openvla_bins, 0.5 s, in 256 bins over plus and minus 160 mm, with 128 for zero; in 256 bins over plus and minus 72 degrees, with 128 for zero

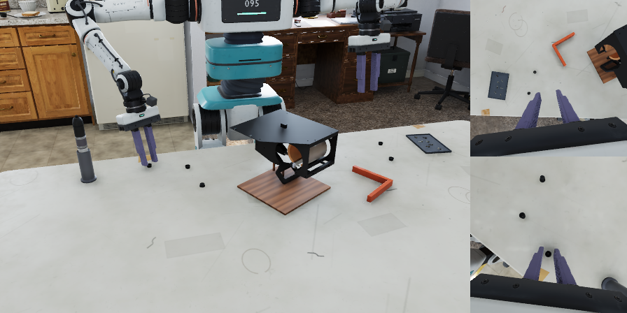R -280 12 1329, 17 94 30, -72 33 -61, 27. L 431 -224 1326, 7 94 32, -92 19 -35, 40. Base. Camera 659, 0 -88 -47

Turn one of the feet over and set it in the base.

129 134 131 128 128 128 54 128 128 128 128 128 128 79 128 128 128
